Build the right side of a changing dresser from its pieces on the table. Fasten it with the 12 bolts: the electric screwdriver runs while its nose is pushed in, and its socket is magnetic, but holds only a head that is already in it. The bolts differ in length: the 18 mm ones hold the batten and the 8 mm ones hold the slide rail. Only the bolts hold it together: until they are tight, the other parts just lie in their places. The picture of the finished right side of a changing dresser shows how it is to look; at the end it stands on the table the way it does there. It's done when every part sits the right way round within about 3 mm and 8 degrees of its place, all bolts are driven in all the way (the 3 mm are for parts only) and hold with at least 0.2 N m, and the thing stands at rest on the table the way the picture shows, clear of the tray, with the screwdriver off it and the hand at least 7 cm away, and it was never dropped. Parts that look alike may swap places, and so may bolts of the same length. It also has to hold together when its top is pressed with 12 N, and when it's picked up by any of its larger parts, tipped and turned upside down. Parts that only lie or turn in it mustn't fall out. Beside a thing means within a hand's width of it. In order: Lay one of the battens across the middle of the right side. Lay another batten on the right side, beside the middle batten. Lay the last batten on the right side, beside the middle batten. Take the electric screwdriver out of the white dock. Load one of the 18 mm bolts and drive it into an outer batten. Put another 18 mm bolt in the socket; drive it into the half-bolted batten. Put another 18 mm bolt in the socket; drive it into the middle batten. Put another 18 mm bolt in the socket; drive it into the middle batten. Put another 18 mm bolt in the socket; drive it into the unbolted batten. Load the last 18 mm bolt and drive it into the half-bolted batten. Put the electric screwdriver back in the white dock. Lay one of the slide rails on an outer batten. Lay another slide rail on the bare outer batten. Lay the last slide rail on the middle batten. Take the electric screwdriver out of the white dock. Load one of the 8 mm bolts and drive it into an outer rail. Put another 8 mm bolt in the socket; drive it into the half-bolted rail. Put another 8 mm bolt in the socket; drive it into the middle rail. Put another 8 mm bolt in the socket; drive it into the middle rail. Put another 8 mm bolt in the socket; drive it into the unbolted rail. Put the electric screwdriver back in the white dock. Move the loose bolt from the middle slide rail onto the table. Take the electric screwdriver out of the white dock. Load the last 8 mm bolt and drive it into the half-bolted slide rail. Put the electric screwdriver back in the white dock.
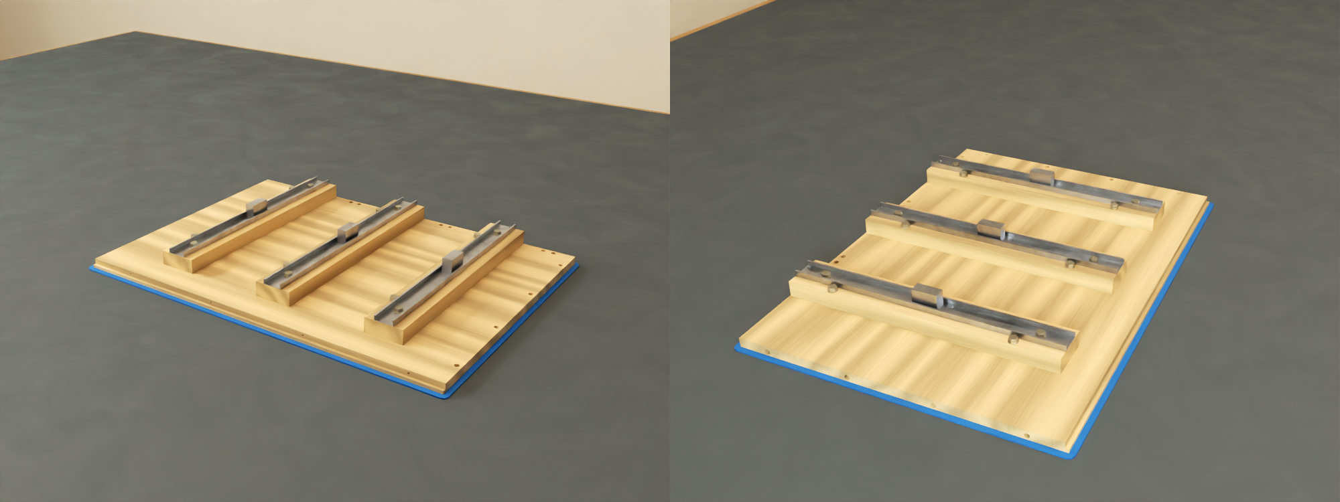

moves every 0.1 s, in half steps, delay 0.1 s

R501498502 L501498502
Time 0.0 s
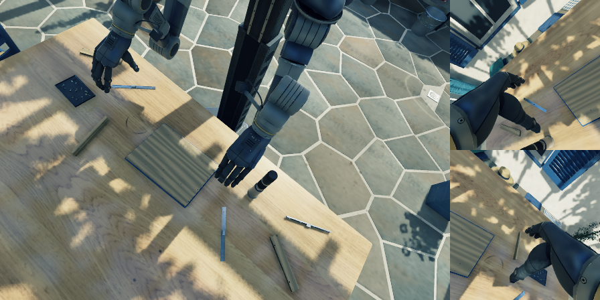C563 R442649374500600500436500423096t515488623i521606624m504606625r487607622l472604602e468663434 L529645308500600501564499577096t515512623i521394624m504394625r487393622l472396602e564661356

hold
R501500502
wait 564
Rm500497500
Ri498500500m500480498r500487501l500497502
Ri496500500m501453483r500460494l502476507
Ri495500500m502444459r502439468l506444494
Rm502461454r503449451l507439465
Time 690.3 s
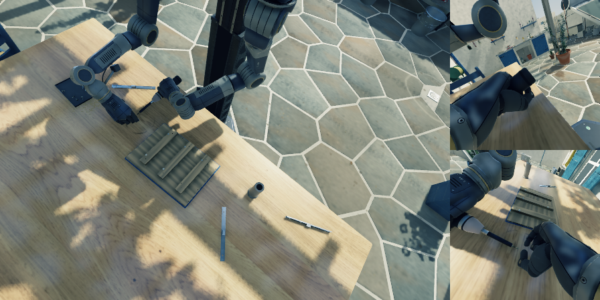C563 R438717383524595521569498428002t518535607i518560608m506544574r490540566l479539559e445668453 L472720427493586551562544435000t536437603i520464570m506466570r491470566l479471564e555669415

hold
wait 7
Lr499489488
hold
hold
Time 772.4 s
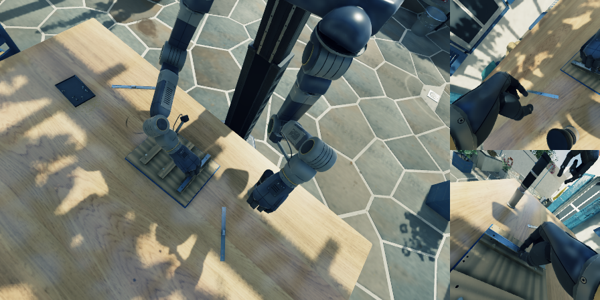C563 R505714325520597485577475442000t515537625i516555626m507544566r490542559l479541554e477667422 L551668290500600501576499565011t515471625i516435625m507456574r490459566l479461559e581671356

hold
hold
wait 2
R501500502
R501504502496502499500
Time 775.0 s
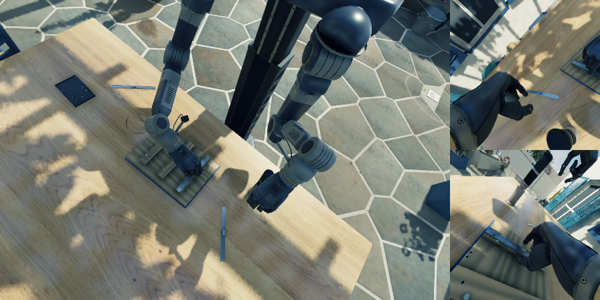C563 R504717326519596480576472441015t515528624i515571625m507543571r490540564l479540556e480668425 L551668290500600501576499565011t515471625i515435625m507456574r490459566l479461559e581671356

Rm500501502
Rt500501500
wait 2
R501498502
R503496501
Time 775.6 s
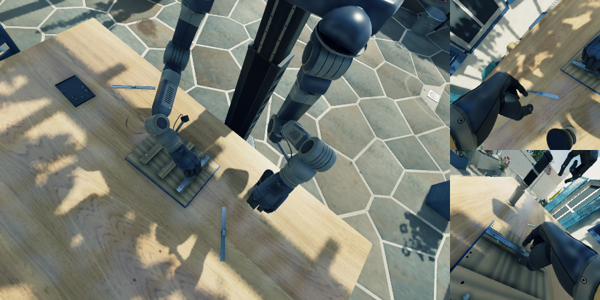C563 R504717326519596480576472441011t515528624i515566625m507544574r490541566l479539559e480668425 L551668290500600501576499565011t515471625i515435625m507456574r490459566l479461559e581671356

R503494501
hold
hold
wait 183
R501496502
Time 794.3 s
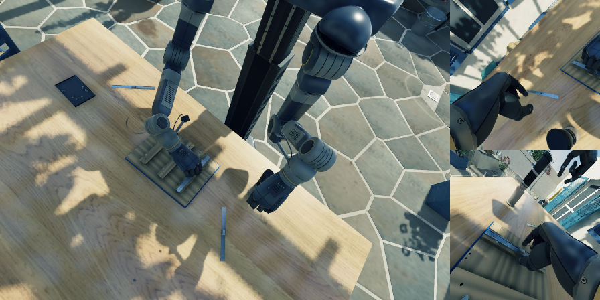C563 R504716326519596480576472441011t515528624i515566625m507544574r490541566l479539559e480668425 L551668290500600501576499565011t515471625i515435625m507456574r490459566l479461559e581671356

R500492500
R498482501
R494466502
R482454504
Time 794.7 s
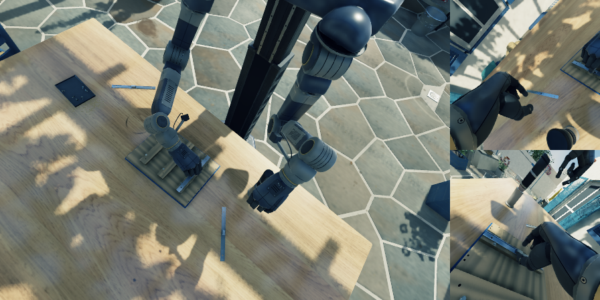C563 R504714326519596480576472441011t515528624i515566625m507544574r490541566l479539559e480668425 L551668290500600501576499565011t515471625i515435625m507456574r490459566l479461559e581671356

R460454506500504500500
R438462512502506499500
R421476522504510501500
R413486531505514502500e488498519
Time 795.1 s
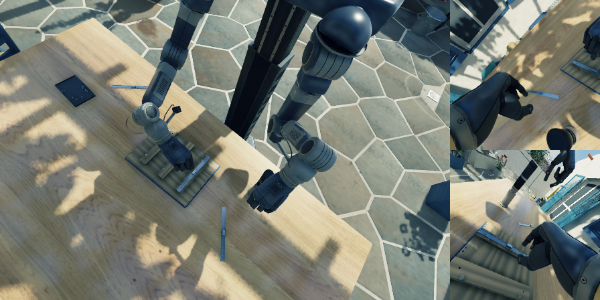C563 R493704328519596480574473438011t515528624i515566625m507544574r490541566l479539559e478667426 L551668290500600501576499565011t515471625i515435625m507456574r490459566l479461559e581671356

R412492540505514502500
R413494548505514502500
R417494553504514501500
R420494556504514501500
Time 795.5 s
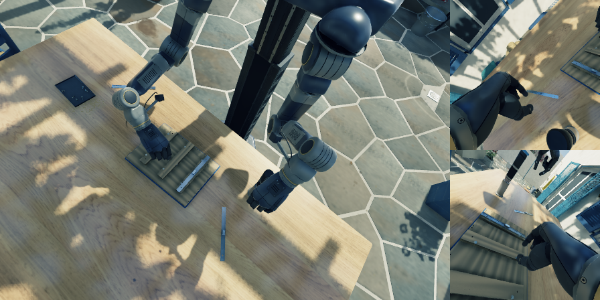C563 R473703337515597481566476429011t515528624i515566625m507544574r490541566l479539559e477668431 L551668290500600501576499565011t515471625i515435625m507456574r490459566l479461559e581671356

R422496560505514502500
R423498564505512502500
R428498564505512502500
R428498566505514502500e494496519
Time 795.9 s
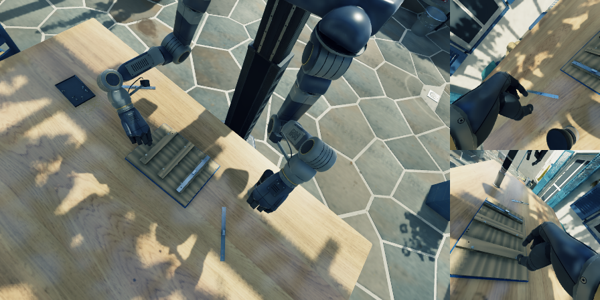C563 R458702349513598482560478423011t515528624i515566625m507544574r490541566l479539559e479668435 L551668290500600501576499565011t515471625i515435625m507456574r490459566l479461559e581671356

R430500570505514502500
R431500574505512502500
R432500576505512502500
R434500577504514501500
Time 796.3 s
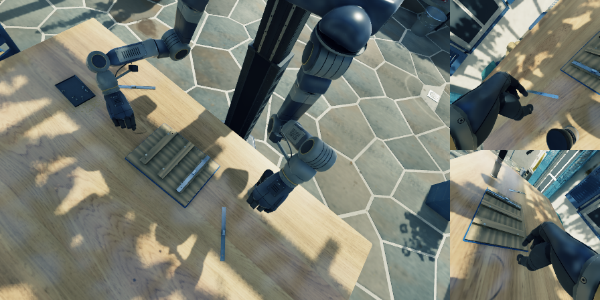C563 R440702366509598485551482416011t515528624i515566625m507544574r490541566l479539559e478668439 L551668290500600501576499565011t515471625i515435625m507456574r490459566l479461559e581671357

R437502578504514501500
R439502579505512502500
R442502581505512502500e479490525
R444502582505512502500
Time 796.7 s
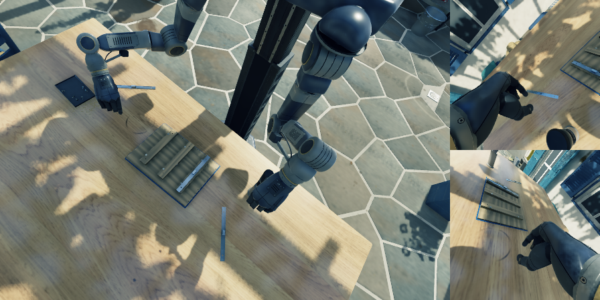C563 R425703384507599487542485410011t515528624i515566625m507544574r490541566l479539559e476666443 L551668290501600501576499565011t515471625i515435625m507456574r490459566l479461559e581671357

R445502584505514502500
R447502583505514502500
R448502585504514501500
R451504588504514501500
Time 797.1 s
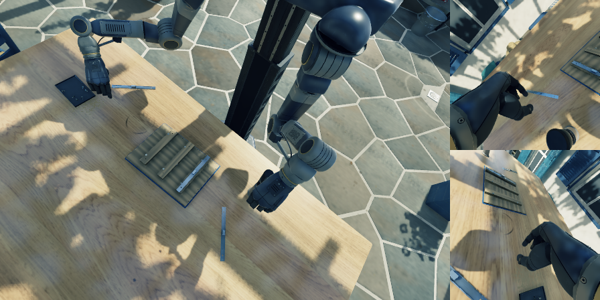C563 R413704403504599489532489406011t515528624i515566625m507544574r490541566l479539559e472664448 L551668290501600501576499565011t515471625i515435625m507456574r490459566l479461559e581671356

R455504588505514502500
R460504589505514502500
R465504591505514502500e483480534
R469506592505514502500
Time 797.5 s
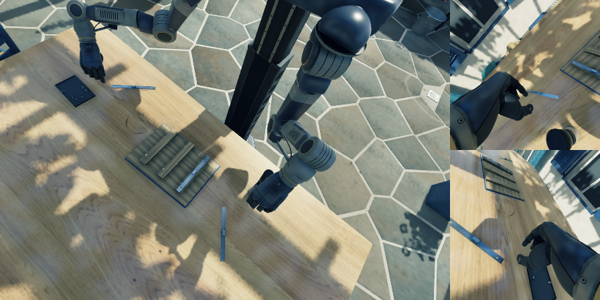C563 R403705423503600492522492403011t515528624i515566625m507544574r490541566l479539559e467660454 L551668290501600501576499565011t515471625i515435625m507456574r490459566l479461559e581671356

R477508595505514502500
R485508595505514502500
R494508589505512502500
R500508577504508501500
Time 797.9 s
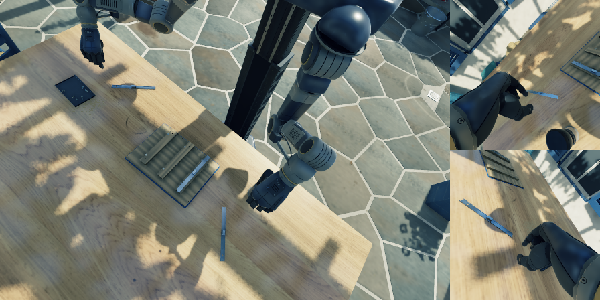C563 R398707444501600495511495401011t515528624i515566625m507544574r490541566l479539559e465656461 L551668290501600501576499565011t515471625i515435625m507456574r490459566l479461559e581671356

R504506552503506501500
R505502530
R505500513
hold
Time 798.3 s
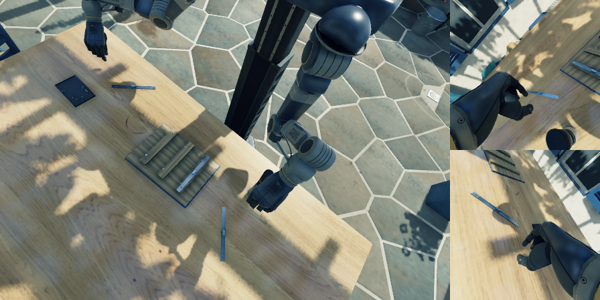C563 R398708454500600496508496400011t515528624i515566625m507544574r490541566l479539559e465654465 L551668290501600501576499565011t515471625i515435625m507456574r490459566l479461559e581671356

hold
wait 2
B500506500
B500519500
B500534499
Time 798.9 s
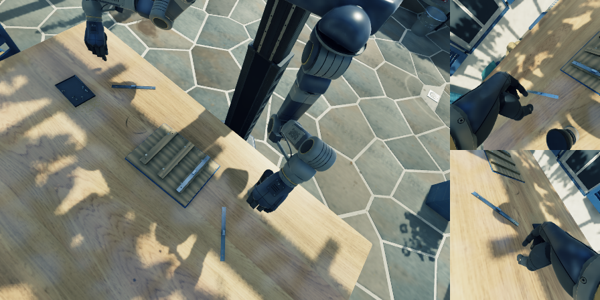C563 R398709454500600497508497400011t515528624i515566625m507544574r490541566l479539559e465654464 L551667290501600501576499565011t515471625i515435625m507456574r490459566l479461559e582671356

B500546498
B500554498
B500557499
B500554499
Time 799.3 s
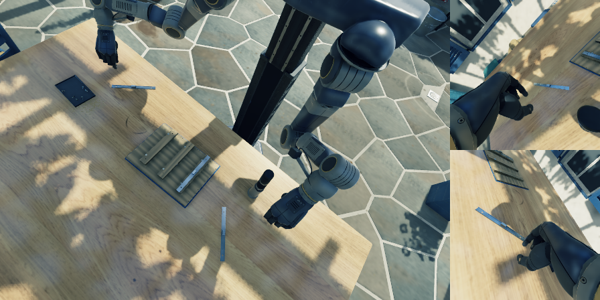C563 R414708442500600497507497400011t515528624i515566625m507544574r490541566l479539559e481655452 L566668277500600501577499564011t515471625i515435625m507456574r490459566l479461559e596671343

B501546499
B501534499
B500520499
hold
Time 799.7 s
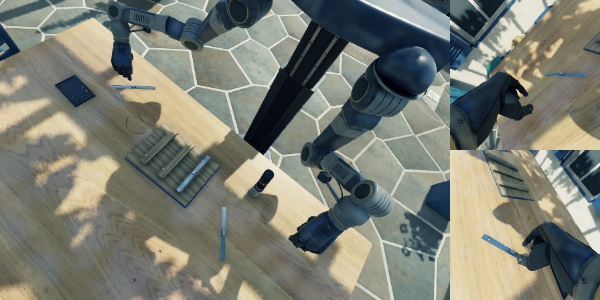C563 R430708429499600497507497400011t515528624i515566625m507544574r490541566l479539559e496654439 L582668263500600501577499564011t515471625i515435625m507456574r490459566l479461559e611671330

hold
hold
hold
hold
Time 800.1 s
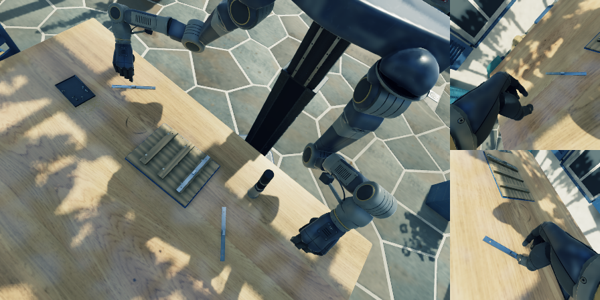C563 R430709429500600497507497400011t515528624i515566625m507544574r490541566l479539559e497654439 L582667263501600501577499564011t515471625i515435625m507456574r490459566l479461559e613671329

hold
hold
hold
hold
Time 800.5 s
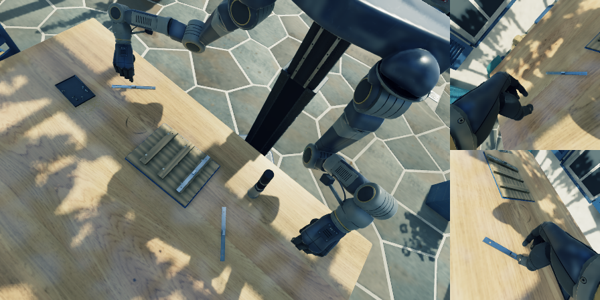C563 R431708428500600497507497400011t515528624i515566625m507544574r490541566l479539559e498654438 L583668263500600501577499564011t515471625i515435625m507456574r490459566l479461559e613671329

hold
hold
hold
hold
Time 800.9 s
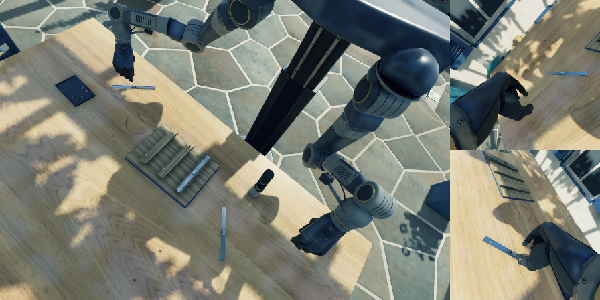C563 R431709428500600497507497400011t515528624i515566625m507544574r490541566l479539559e497654439 L582668263501600501577499564011t515471625i515435625m507456574r490459566l479461559e613671329

hold
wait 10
R502500499
R502510499
R501522497
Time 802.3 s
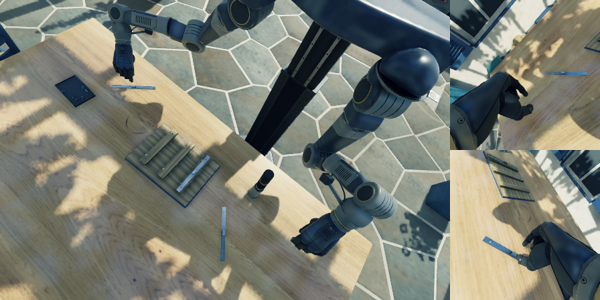C563 R430709428500600497507497400011t515528624i515566625m507544574r490541566l479539559e497654438 L582668263501600501577499564011t515471625i515435625m507456574r490459566l479461559e613671329

R499538496500498500500
R497548497
R497546497
R500536500
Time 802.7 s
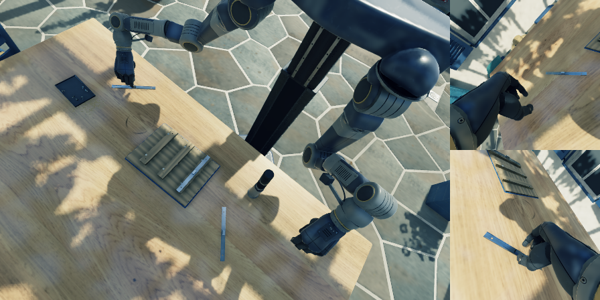C563 R430718428500600497508497400011t515528624i515566625m507544574r490541566l479539559e495654437 L582668263501600501577499564011t515471625i515435625m507456574r490459566l479461559e613671329

R503520501
R503508501
R502502499
hold
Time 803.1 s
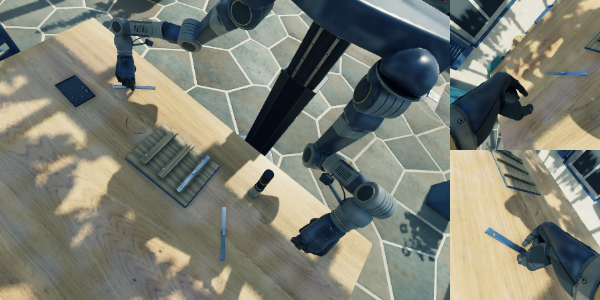C563 R430722428500600497508497400011t515529624i515566625m507544574r490541566l479539559e493653437 L582668263501600501577499564011t515471625i515435625m507456574r490459566l479461559e613671329

Rt499503500i500496500
Rt499504500i500495500
Ri501495500
Rt500505500i501494500
Rt500505500i501495500
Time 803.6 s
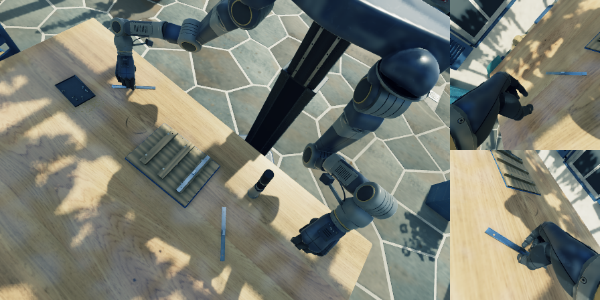C563 R430722428500600497508497400007t515531624i515561626m507544574r490541566l479539559e493653437 L582668263501600501577499564011t515471625i515435625m507456574r490459566l479461559e613671329

Rt500505500i500495500
Rt500506500i500499500
Rt500506500
Rt500502499i500497499
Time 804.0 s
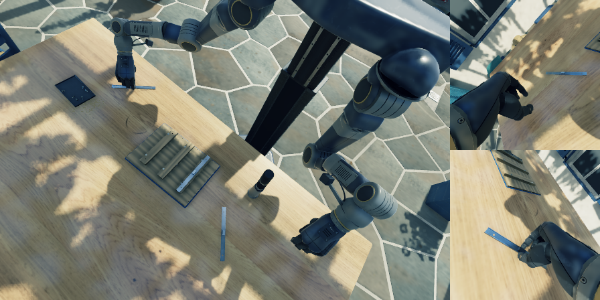C563 R430722427500600497508497400001t515535625i516557626m507544574r490541566l479539559e493653436 L582668263501600501577499564011t515471625i515435625m507456574r490459566l479461559e613671329

Rt500505498i501492498m500500499r500500499l500500499
Rt501505498i502491498m500500497r500500497l500500497
Rt500506498i501492498
Rm500500497r500500497
Rm500500497r500500497l501501498
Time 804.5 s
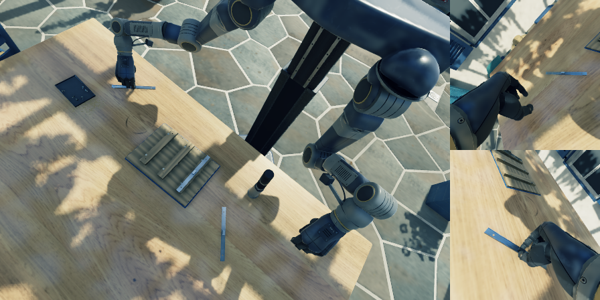C563 R429722427500600497508497400000t515537624i516555626m507544572r490541563l479539557e493653436 L582668263501600501577499564011t515471625i515435625m507456574r490459566l479461559e613671329

Rm500500497l501501498
Rt501506499m500500497r500501498l500501498
Rr500501498
Rm500500498l500500499
Rt501506498
hold
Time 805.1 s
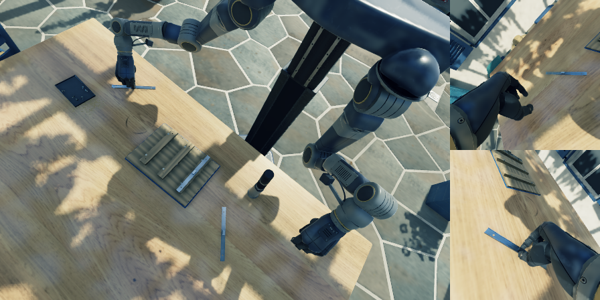C563 R430722427500600497508497400000t515537625i516555626m507544566r490542559l479540554e493653436 L582668263501600501577499564011t515471625i515435625m507456574r490459566l479461559e613671329

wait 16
R503498501
R503492501
R503474501
R499458498
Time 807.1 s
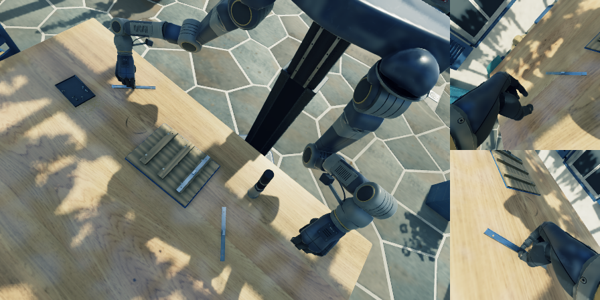C563 R430722427500600497508497400000t515537624i516555626m507544566r490542559l479540554e494653437 L582668263501600501577499564011t515471625i515435625m507456574r490459566l479461559e613671329

R490452484502508499500
R480454467502518499500
R474468446500532500500
R470482428502546499500
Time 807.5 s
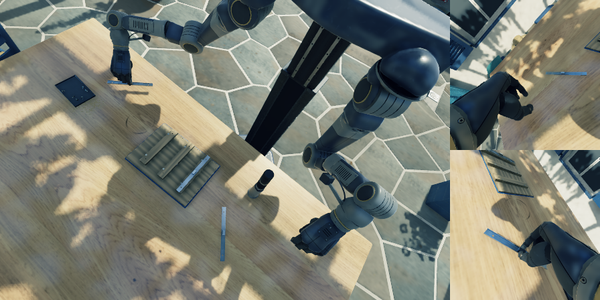C563 R427712424500600498501498400000t515537624i516555626m507544566r490542559l479540554e496655436 L582668263501600501577499564011t515471625i515435625m507456574r490459566l479461559e613671329

R477486419502556499500
R487488416503560501500
R498490413503562501500e557538458
R507492413502562499500
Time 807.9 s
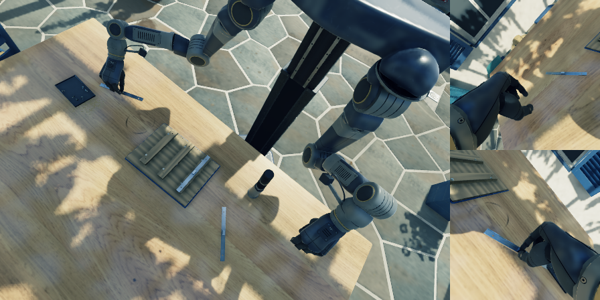C563 R421709407500600500462500408000t515537624i516555626m507544566r490542559l479540554e504662427 L582668263501600501577499564011t515471625i515435625m507456574r490459566l479461559e613671329

R517492411501562497500
R523494411501562496500
R531494414502562493500
R538494418501562491500
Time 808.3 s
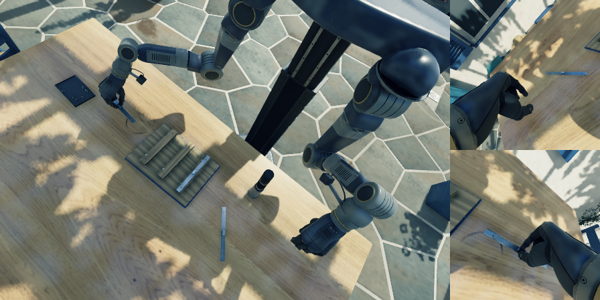C563 R424708387502600501424502435000t515537624i516555626m507544566r490542559l479540554e516669417 L582668263501600501577499564011t515471625i515435625m507456574r490459566l479461559e613671329

R544494422499562492500
R550494427501562491500
R557494435501564491500
R561496440501564491500
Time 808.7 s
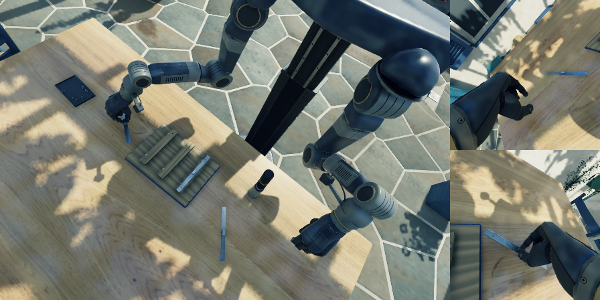C563 R434707369509600499403509477000t515537624i516555626m507544566r490542559l479540554e522671411 L582668263501600501577499564011t515471625i515435625m507456574r490459566l479461559e613671329

R566498448501562491500
R571498455501562491500
R580500467501560491500
R582502479501558491500
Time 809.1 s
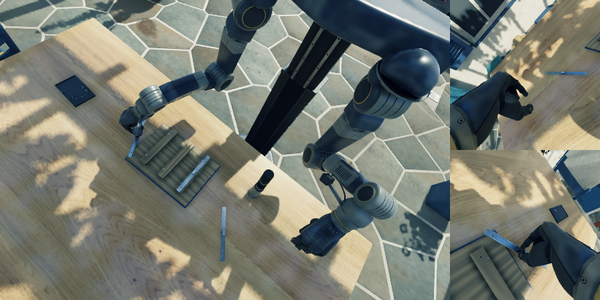C563 R449706357514599494404515524000t515537624i516555626m507544566r490542559l479540554e522671408 L582668263501600501577499564011t515471625i515435625m507456574r490459566l479461559e613671329

R576510487501546491500
R564516496500534494500
R542524500501520496500
R520530501501508497500
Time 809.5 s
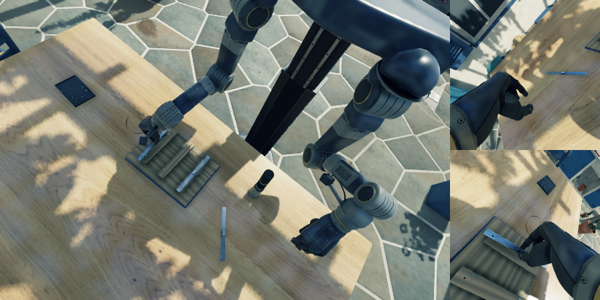C563 R465708353515598489419519556000t515537624i516555626m507544566r490542559l479540554e523671407 L582668263501600501577499564011t515471625i515435625m507456574r490459566l479461559e613671329

R507526502499502498500
R503516501
R501506502
hold
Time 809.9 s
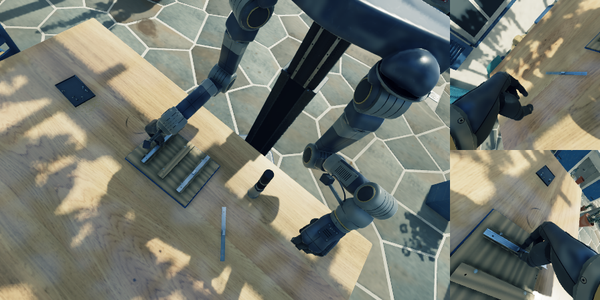C563 R468714353516598488422519559000t515537624i516555626m507544566r490542559l479540554e525671407 L582668263501600501577499564011t515471625i515435625m507456574r490459566l479461559e613671329

hold
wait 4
Rt501505499
hold
hold
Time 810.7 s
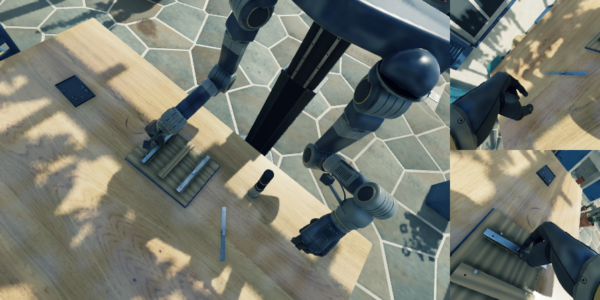C563 R468714353516598488422520559000t515536625i516555626m507544566r490542559l479540554e525671407 L582668263501600501577499564011t515471625i515435625m507456574r490459566l479461559e613671329

Rt501506498
hold
hold
hold
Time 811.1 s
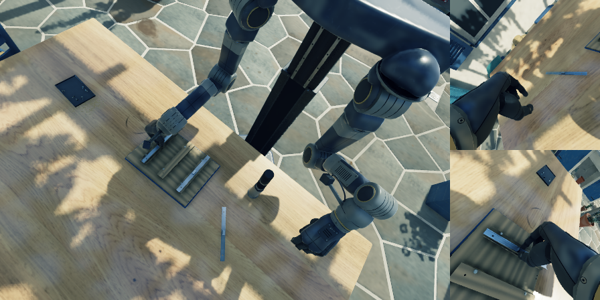C563 R468714353516598488422520559000t515536624i516555626m507544566r490542559l479540554e525671407 L582668263501600501577499564011t515471625i515435625m507456574r490459566l479461559e613671329

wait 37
R501500502
R501504502500502500500
R501508504
R499510504501504502500
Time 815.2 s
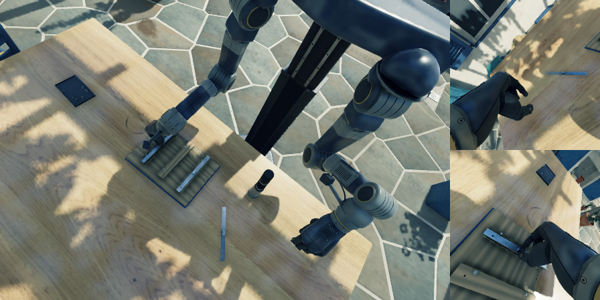C563 R468715353516598488422520559000t515536624i516555626m507544566r490542559l479540554e525671407 L582668263501600501577499564011t515471625i515435625m507456574r490459566l479461559e613671329

R499512504
R499510503
R499506504
R499502504
